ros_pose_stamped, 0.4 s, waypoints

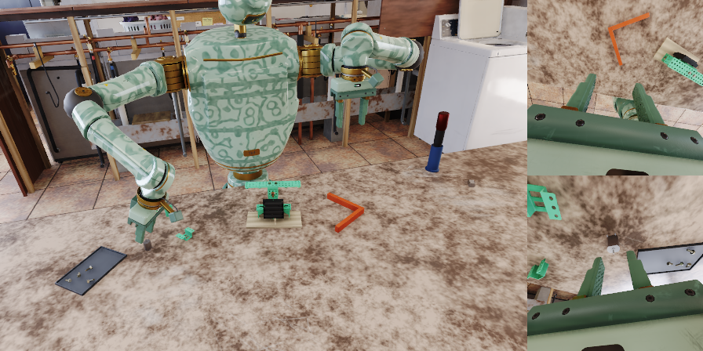R 476 -355 815, -19 -33 -92, 88 -48 -1, 35. L 419 247 1042, 0 0 -100, 1 -100 0, 56. Base. Camera 1264 -163 1392, -86 16 -49, 21 98 -5
right_pose: {position: {x: 0.4757, y: -0.3550, z: 0.8154}, orientation: {x: 0.843, y: 0.501, z: -0.170, w: 0.095}}
right_gripper: {position: 0.0350}
left_pose: {position: {x: 0.4190, y: 0.2466, z: 1.0416}, orientation: {x: -1.000, y: -0.004, z: 0.000, w: 0.002}}
left_gripper: {position: 0.0562}
base: {forward: 0.0000, left: 0.0000, turn_left: 0.000}

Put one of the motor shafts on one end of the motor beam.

right_pose: {position: {x: 0.4742, y: -0.3570, z: 0.8114}, orientation: {x: 0.855, y: 0.518, z: 0.003, w: -0.002}}
left_pose: {position: {x: 0.4190, y: 0.2466, z: 1.0416}, orientation: {x: -1.000, y: -0.004, z: 0.000, w: 0.003}}
